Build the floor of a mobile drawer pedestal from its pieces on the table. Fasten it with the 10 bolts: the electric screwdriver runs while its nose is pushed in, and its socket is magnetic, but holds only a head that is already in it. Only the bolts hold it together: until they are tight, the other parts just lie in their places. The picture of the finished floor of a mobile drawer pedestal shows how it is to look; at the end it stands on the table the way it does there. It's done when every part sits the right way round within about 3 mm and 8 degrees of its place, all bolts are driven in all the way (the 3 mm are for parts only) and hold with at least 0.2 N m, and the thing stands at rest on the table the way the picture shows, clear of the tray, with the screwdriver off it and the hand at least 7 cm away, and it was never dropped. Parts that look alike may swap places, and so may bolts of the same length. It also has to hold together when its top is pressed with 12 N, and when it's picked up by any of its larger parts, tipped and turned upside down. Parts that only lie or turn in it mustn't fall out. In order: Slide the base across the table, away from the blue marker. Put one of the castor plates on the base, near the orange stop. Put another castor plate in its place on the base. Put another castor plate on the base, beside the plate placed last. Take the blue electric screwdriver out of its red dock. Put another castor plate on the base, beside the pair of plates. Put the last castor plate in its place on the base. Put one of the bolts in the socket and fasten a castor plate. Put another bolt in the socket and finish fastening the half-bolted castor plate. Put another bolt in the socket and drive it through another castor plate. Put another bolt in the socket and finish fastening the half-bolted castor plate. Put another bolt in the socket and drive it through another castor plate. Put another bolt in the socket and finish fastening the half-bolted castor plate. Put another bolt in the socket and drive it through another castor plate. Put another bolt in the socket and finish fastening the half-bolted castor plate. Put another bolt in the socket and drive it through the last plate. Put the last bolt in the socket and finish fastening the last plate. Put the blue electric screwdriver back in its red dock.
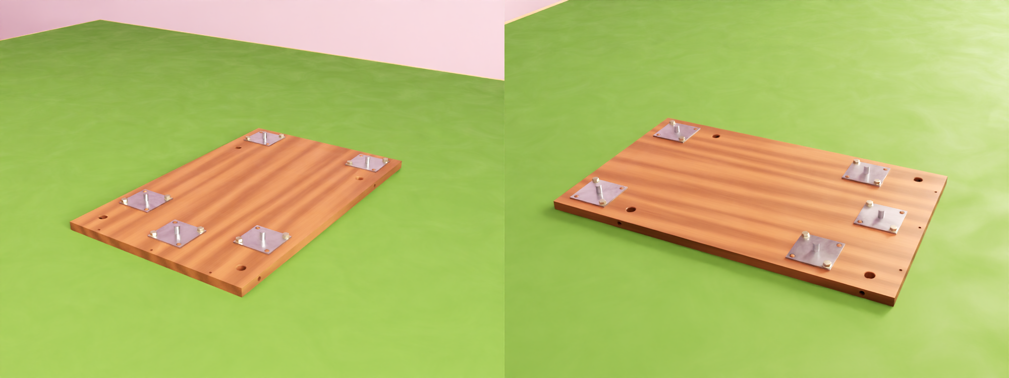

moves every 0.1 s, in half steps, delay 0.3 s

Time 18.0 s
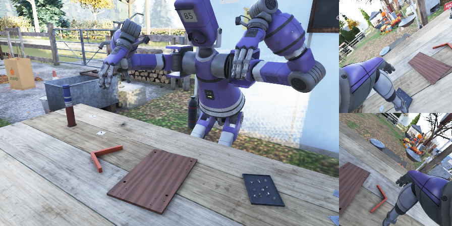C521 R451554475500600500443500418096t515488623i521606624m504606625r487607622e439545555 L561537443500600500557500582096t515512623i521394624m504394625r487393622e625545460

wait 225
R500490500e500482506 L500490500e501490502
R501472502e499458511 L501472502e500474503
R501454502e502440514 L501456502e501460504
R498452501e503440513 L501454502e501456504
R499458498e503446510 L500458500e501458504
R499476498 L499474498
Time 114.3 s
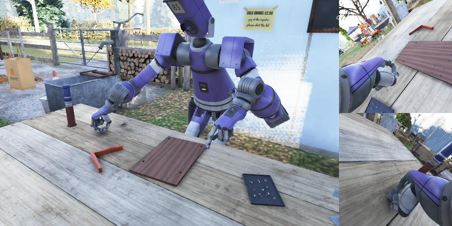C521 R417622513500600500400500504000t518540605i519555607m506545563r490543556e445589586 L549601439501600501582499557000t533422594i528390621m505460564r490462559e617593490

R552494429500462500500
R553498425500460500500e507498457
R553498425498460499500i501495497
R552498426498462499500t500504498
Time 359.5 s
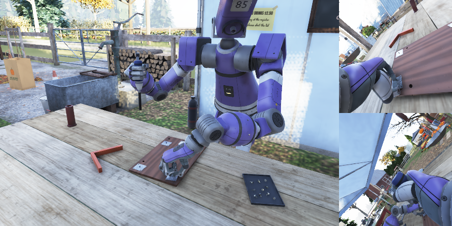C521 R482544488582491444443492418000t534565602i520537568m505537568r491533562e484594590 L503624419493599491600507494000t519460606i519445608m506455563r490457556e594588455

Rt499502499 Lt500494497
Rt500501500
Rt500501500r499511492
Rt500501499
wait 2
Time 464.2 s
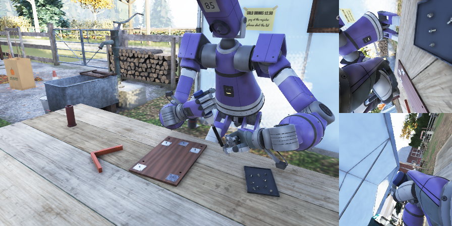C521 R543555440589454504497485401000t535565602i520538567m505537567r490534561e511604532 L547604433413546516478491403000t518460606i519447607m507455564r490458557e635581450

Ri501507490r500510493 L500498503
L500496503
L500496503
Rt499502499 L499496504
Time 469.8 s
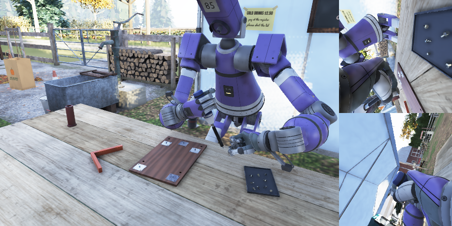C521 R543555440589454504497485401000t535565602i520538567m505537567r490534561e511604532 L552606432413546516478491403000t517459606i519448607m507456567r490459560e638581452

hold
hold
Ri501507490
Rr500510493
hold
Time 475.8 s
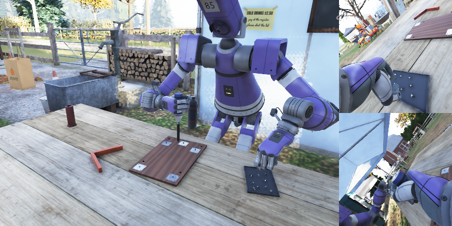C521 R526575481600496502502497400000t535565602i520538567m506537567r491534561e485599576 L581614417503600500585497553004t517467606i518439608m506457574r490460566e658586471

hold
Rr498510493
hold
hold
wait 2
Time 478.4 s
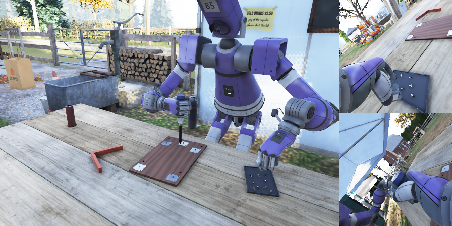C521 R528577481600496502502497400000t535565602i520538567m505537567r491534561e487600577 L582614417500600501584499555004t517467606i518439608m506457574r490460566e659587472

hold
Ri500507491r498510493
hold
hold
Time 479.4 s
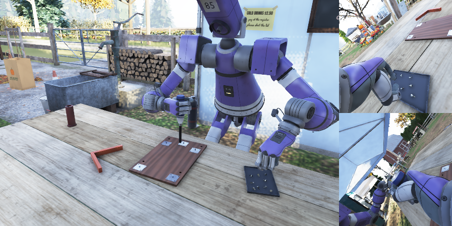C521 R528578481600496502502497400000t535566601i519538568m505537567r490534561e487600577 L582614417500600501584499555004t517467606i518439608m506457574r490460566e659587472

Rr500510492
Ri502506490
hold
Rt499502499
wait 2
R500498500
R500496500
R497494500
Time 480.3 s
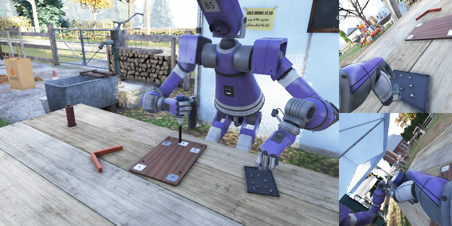C521 R528578481600496502502497400000t535565602i520538567m505537567r491534561e487600577 L582614417500600501584499555004t517467606i518439608m506457574r490460566e659587472

R494496500
R493498499
Ri501507490r498510493
R497500500
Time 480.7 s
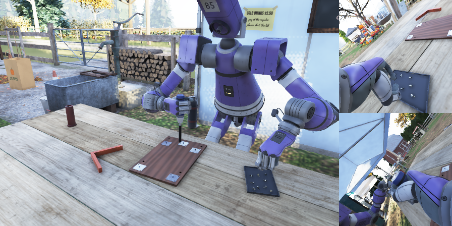C521 R528577481600496502502497400000t535565602i520538567m505537567r491534561e487600577 L582614417500600501584499555004t517467606i518439608m506457574r490460566e659587472

R499502499
R499504499t499503499
R500504500
R501504501
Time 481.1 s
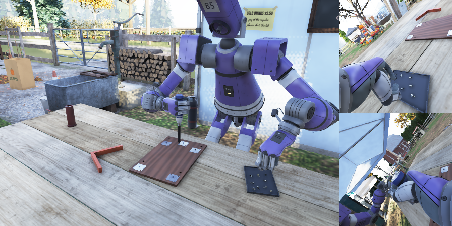C521 R527577481600496502502497400000t535565602i520538567m505537567r490534561e486599576 L582614417500600501584499555004t517467606i518439608m506457574r490460566e659587472

R500504500
R500506500r499510492
R500506500
R500504500
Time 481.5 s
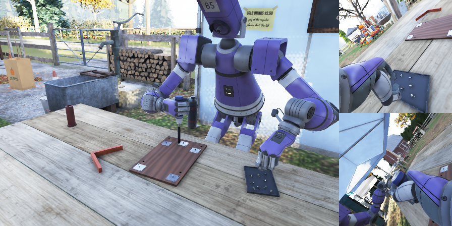C521 R527578481600496502502497400000t535565602i520538567m505537567r490534561e487600576 L582614417500600501584499555004t517467606i518439608m506457574r490460566e659587472

R500498500
Rt499503497
Rr500510493
hold
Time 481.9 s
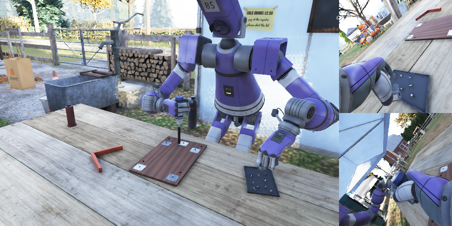C521 R527579481600496502502497400000t535565603i520538567m505537567r490534561e487600576 L582614417500600501584500555004t517467606i518439608m506457574r490460566e659587472

Ri500507490
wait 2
R500502500
R500508500r499510492
R500516500t499503499i501507490
R500520500501500501500
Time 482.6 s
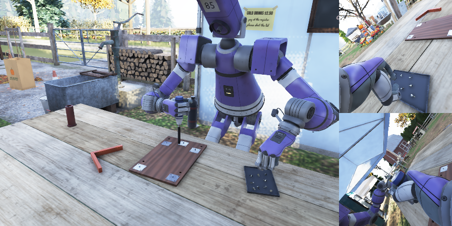C521 R527579481600496502502497400000t535566601i520538567m505537567r491534561e487600576 L582614417500600501584499555004t517467606i518439608m506457574r490460566e659587472

R499518499
hold
hold
Rr498510492
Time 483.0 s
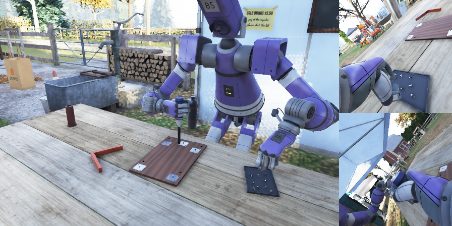C521 R527580481600497502502497400000t535565602i520538567m506537567r491534561e487600577 L582614417500600500584500555004t517467606i518439608m506457574r490460566e659587472

hold
hold
hold
Ri501507490
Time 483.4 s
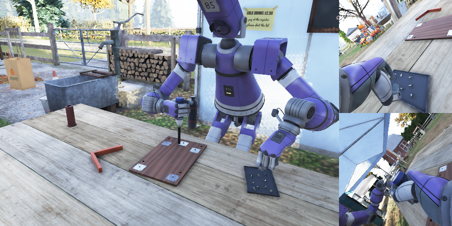C521 R528580481600498502502497400000t535565602i520538567m506537567r491534561e487600577 L582614417500600501584500555004t517467606i518439608m506457574r490460566e659587472

Rt498502498
hold
hold
hold
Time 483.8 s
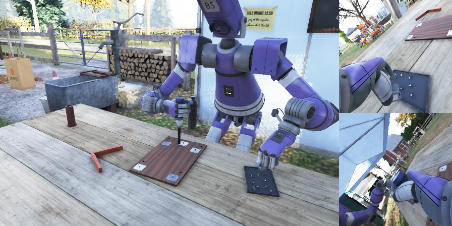C521 R527580481600497502502497400000t535565602i520538567m506537567r490534561e487600577 L582614417500600501584500555004t517467606i518439608m506457574r490460566e659587472

hold
R497512500
hold
hold
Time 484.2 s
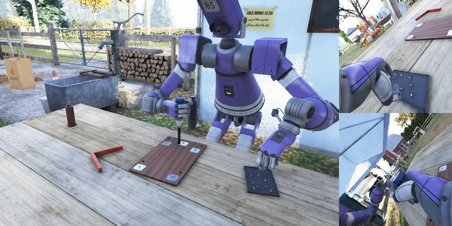C521 R527580481600497502502497400000t534565601i520538567m506537567r490534561e487600577 L582614417500600500584500555004t517467606i518439608m506457574r490460566e659587472

Rt499503499
R497512497
Rr499510492
R497512500
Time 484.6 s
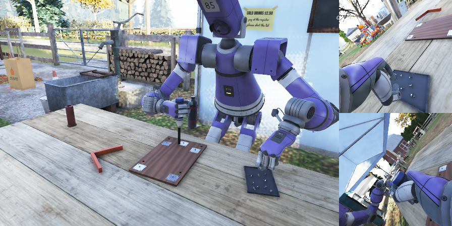C521 R527581481600497502502497400000t534565601i520538567m506537567r490534561e487600577 L582614417500600500584500555004t517467606i518439608m506457574r490460566e659587472

R497512500
Ri502507491
hold
R496514499t499503498
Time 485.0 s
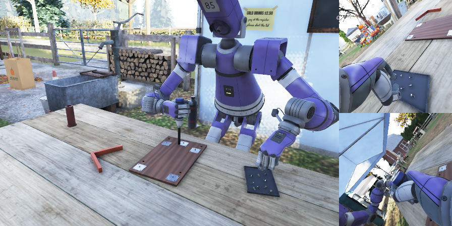C521 R527581481600497502502497400000t535565602i520538567m506537567r490534561e487600577 L582614417500600500584500555004t517467606i518439608m506457574r490460566e659587472

hold
hold
Ri501507490
hold
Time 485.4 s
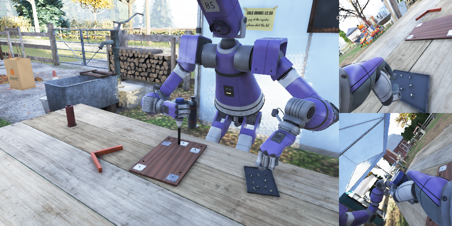C521 R528581481600497502502497400000t535565602i521538567m506537567r491534561e487600576 L582614417500600500584500555004t517467606i518439608m506457574r490460566e659587472

hold
Ri500507490e551536486
hold
Rt499503497
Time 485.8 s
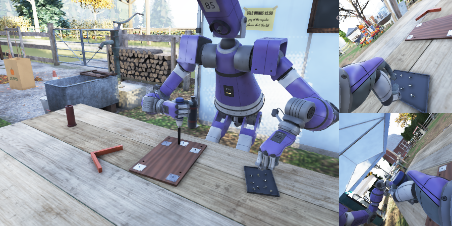C521 R528581481600498502502497400000t535565602i521538567m506537567r491534561e487600577 L582614417500600500584500555004t517467606i518439608m506457574r490460566e659587472

hold
hold
hold
hold
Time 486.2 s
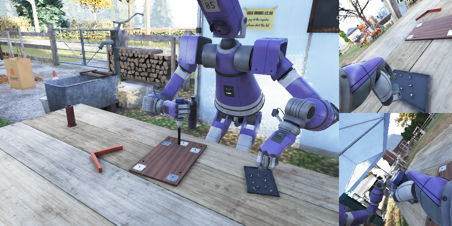C521 R528581481600498502502497400000t535566601i520538567m506537567r491534561e493604575 L582614417500600500584500555004t517467606i518439608m506457574r490460566e659587472

Rt499502499
hold
hold
hold
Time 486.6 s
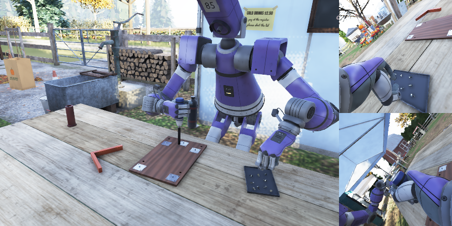C521 R528581481600498502502497400000t535566601i520538567m506537567r491534561e493604575 L582614417500600500584500555004t517467606i518439608m506457574r490460566e659587472

Rt499502499
hold
hold
hold
Rt499502499
hold
hold
Rm499507491
hold
hold
Rt499502500
hold
hold
Rt499503498
Rm500507491
hold
hold
hold
hold
Rt499503497i501506490
hold
hold
hold
hold
Rt499503499
Rm500506491
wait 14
Rm501506491
hold
hold
hold
Ri501507491
Rm500506491
hold
Rm499506491r499509491
hold
hold
Ri500507490
hold
Rt498503497
hold
hold
hold
Rt499502499
Rr498510492
hold
hold
hold
Rt499502499
R504512496503500503500i501507490r499510492 L499504499
R514512491506500508500 L499508499500498500500
R527516487510500518500 L500520500497494503500
R541522484511500528500t499502499 L501534499496490504500
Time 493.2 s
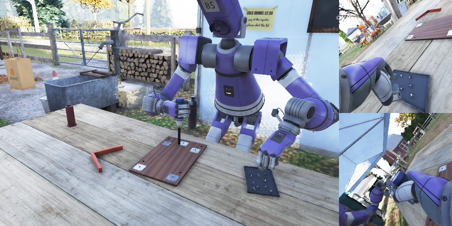C521 R528581481600498502502497400000t534566601i520538567m505537567r490534561e493604575 L582614417500600500584500555004t517467606i518439608m506457574r490460566e659587472

R548528483513500535500 L501542499496490504500
R549532482514500537500 L499544499497492506500
R542530483511502531500 L499536499499494504500
R533524487510502524500 L499528499499496501500
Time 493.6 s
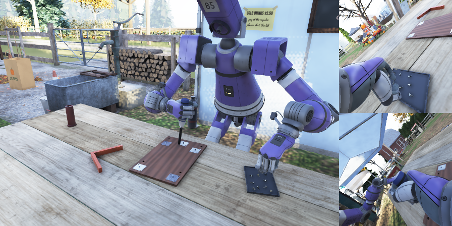C521 R533583479599511502502503400000t534565601i520538567m505537567r490534561e490602573 L582617417499600499582502558004t517467606i518439608m506457574r490460566e659589475

R523512491506502514500 L499518499
R514498494m501506491 L500512500
R508486497 L500506500
R504474499499500496500 L500504500
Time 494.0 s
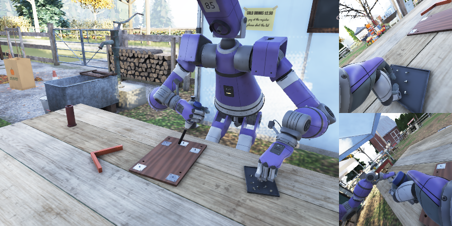C521 R542589476594533504500511401000t535565602i520538567m505537567r490534561e486600567 L582625416496600497579505562004t517467606i518439608m506457574r490460566e658592480

R503476500499500496500t500503499i502506490r500510492
hold
hold
hold
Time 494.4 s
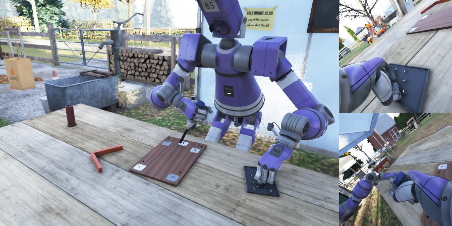C521 R544587475594535504500512401000t534565602i520538567m506537567r490534561e485599565 L582627416496600497579505562004t517467606i518439608m506457574r490460566e658593480

hold
Rr499510492
Ri501507490m500506491 Lt500500501
L500504500
Rt498503498 Li499500499
hold
Rt498503497i500507490
Rr498510492
Li500500501
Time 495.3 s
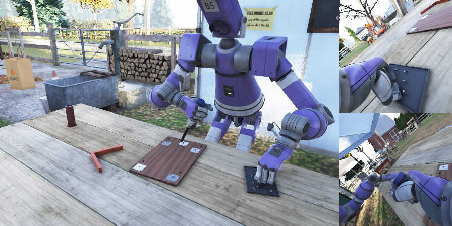C521 R545585475594533504500511401000t535565602i520538567m506537567r491534561e485599564 L582627416496600497579505562004t517467606i518439608m506457574r490460566e658593480

Rm500506491 Lt500501501
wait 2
Lt500499500i500501499
Lt500497499i500504498m500500499r500500499
Rt499503499i501506490 Lt501496498m500500497r500500497
Rr500510493 L500504500i501504499
L500504500t500498499m500500497r500500497
L500498500m500500497r500500497
Rt499503498 Lt500499500i500501500m500500497
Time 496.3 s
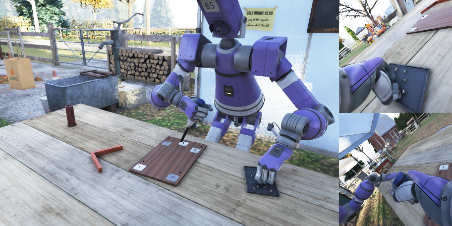C521 R545585475594533504500512401000t534566601i520538567m505537567r490534561e485599564 L582627416496600497579505562001t518465605i518441607m506457573r490460565e658593480

Ri502506490 Lt500498500i500502500m500500497r500500497
L500500500m500500497r500499497
Lm500500497
Rr499510492 Lt499504502i499496502m500500503r500501506
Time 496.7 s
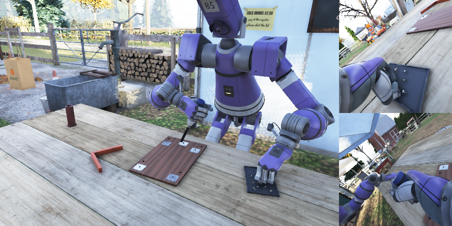C521 R545585475594533504500512401000t535565602i520538567m505537567r491534561e485599564 L582627416496600497579505562000t518463604i519443606m506457569r490460561e658593480

Rt499501499 Lt500500502i500501502m500500508r500501508
L500502500t499498502i500503501
Rt499500500i501507490 Lt500496501
L500506500t500496500i501504500
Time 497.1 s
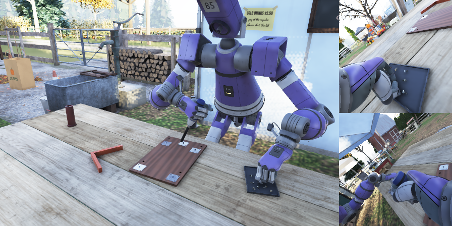C521 R545585475594533504500512401000t535565602i520538567m505537567r491534561e485599564 L582627416496600497579505562000t518462605i519444607m506457566r490459559e658593480

Rt499501499 Lt500501500i500501500
Rt499502499 Lt500499499i500502499m500499499r500500499
L501504501t500497498i500503498m500500497r500500497
Ri500507490 L501504501
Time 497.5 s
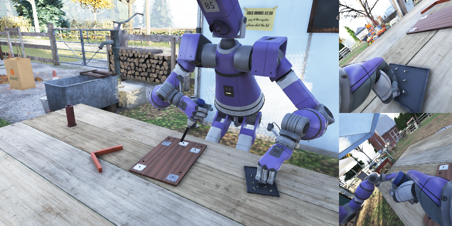C521 R545585475594533504500511401000t535564602i520538567m505537567r491534561e485599564 L582627416496600497579505562000t517460606i519447608m506457574r490460566e658593480

Rt499502499r498510492 Lm500500497r500500497
Lm500500497r500500497
Lm500500497
Rt499503498 Lm500500497r500500497
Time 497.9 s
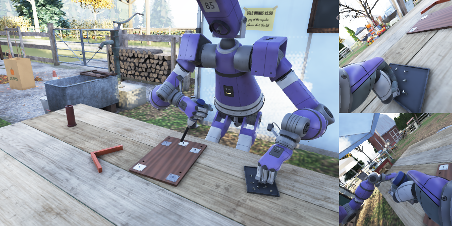C521 R545585475595533504500512401000t535564602i520538567m505537567r491534561e485599564 L582627416496600497579505562000t517460606i519447607m506457572r490460564e658593480

Lm500500497r500499497
Ri501507490 Lt501497499m500500497e514482491
Lr500499498
Rr500510492 Lm500499498r500499498
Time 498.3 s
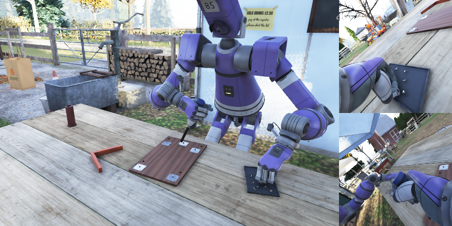C521 R545585475594533504500511401000t535565602i520538567m505537567r490534561e485599564 L582627416496600497579505562000t517460606i519447607m507456568r490460560e658593480

hold
Lr500499499
hold
Rt499503498
Ri502507490
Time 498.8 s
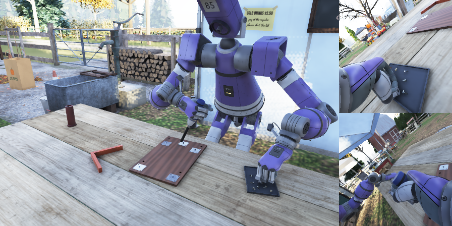C521 R545585475594533504500511401000t535565602i520538567m505537567r491534561e485599565 L582627416496600497579505562000t518460606i519447607m507456565r490458557e660591479

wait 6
Rr499510493
Rt498504498i501507491
hold
hold
hold
hold
R499496499500500500500 L501502501
R497492494499500496500 L501496501
R496488490499500493500i500506490r498510492 L500488500
R496484484497500489500 L497476500499504499500
R494478480496500487500 L496468501497510497500
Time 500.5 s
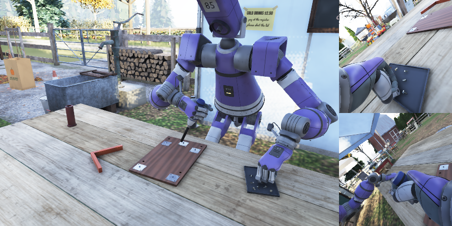C521 R545585475595532504500511401000t534565602i520538568m505537567r491534562e485599564 L582627416496600497579505562000t518460606i519447607m507455564r490457557e660591479

R493474476494500483500 L492468506496520496500
R491472475496500482500 L486472509492532494500r500500501
R493472476496502482500r499510492 L479474513486548492500
R491474477494502483500i501506490 L476478518484558490500
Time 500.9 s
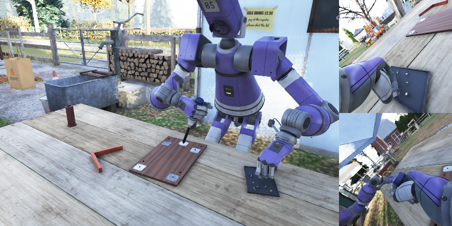C521 R544582472597524503501509400000t534565602i520538568m505537567r490534561e487600562 L582623416497600496580505559000t518460606i519447607m507455564r490457557e660589477

R493472476494500483500 L475478520483564489500
R493472476496500482500t499503497r500510492 L475480520482564490500
R493474476496500482500 L475482520477564494500i501504498e490486476
R493474476496502482500 L475482520475566497500r500500499
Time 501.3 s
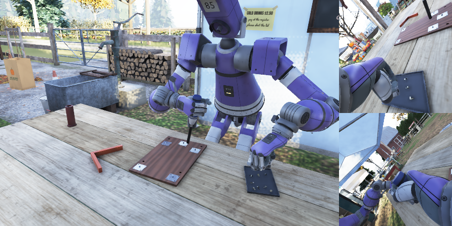C521 R542575466600509502501505400000t534565602i520538568m505537567r490534561e490602558 L577617419501599486597503525000t518460606i519447607m507455564r490457558e662583471

R494474475494502483500i502506490 L475482520475564500500
R496472476494500483500 L476482518475564503500
R494474477496500482500 L477486520473564507500
R493472476496500482500 L479488518473564510500
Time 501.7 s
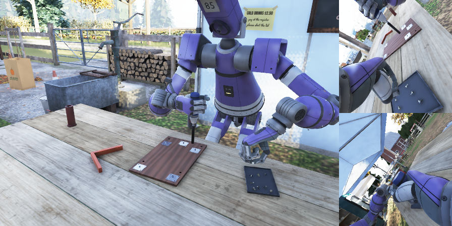C521 R541569461600495502502502400000t534566601i520538567m505537567r491534561e494604553 L571613423495595470598499478000t518460606i519447608m507455564r490457557e660579465

R494472475496502482500t499502500 L479490518475564514500
R494472475496502482500t500500501 L479494516476564518500
R494474477496500482500e511498477 L479498516479562521500
R493472476494500483500i501507490e500492477 L480498514480562523500
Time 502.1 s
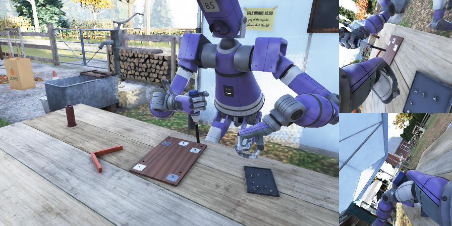C521 R539563456598481502502498400000t534566601i520538567m505537567r491534561e498605548 L566609426473587459578495437000t518460606i519447608m507455564r490457557e659577463

R494474475494500483500e494490480 L479500513483564525500
R496476476497500483500t499502499e496490482 L477502511489562528500
R501480476497500486500r499510493e501492482 L476502510492562531500
R507486476497502489500t499502498i500507490e503494480 L476502510493562533500
